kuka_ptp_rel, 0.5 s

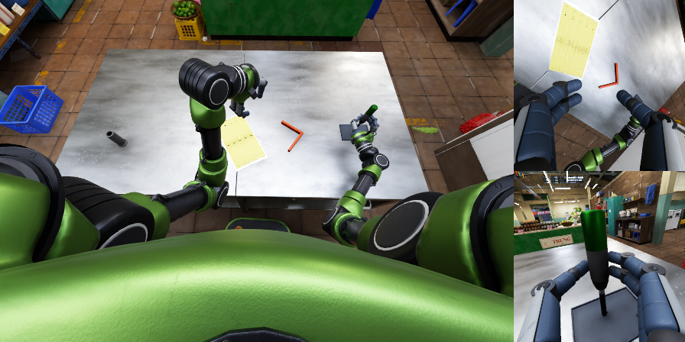R joints 37 7 75 95 -60 -9, 648 -473 884, 95 -30 -1, -30 -95 -1, 23, tips 0 -21 145, 12 19 146, -12 19 146. L joints -20 19 143 16 -102 164, 491 42 1129, 35 -13 -93, 65 -68 34, 50, tips 0 34 145, 12 -33 146, -12 -33 146. Torso joints 597. Base. Camera 89 2 1577, 36 2 -93, 6 -100 0

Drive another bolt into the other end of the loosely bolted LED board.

R: PTP_REL {A1 3.50, A2 7.94, A3 -10.90, A4 -0.72, A5 -10.32, A6 -2.39}
R: GRIP(8.2)
L: GRIP(49.9)
